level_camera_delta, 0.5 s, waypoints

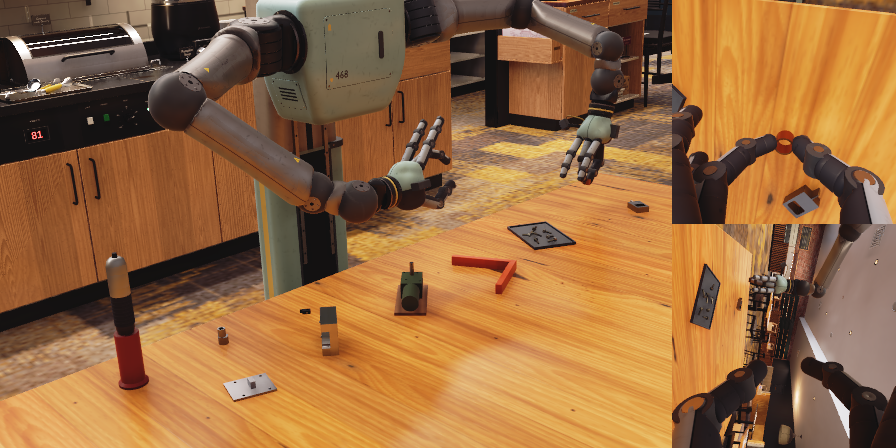R 186 451 1610, 76 0 65, -16 -97 19, 30, tips 0 -24 145, 23 102 129, 0 23 147, -23 102 129. L 575 591 2011, -23 95 -20, 65 31 70, 12, tips 0 16 145, 23 -78 145, 0 -14 146, -23 -78 145. Base. Camera 660, -2 32 95, 100 6 0

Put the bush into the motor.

R560522552461501465501t500500500i500500500m500500501r500500500 L398452382467482559488t500484493i500500500m500522490r500500500 B500500500
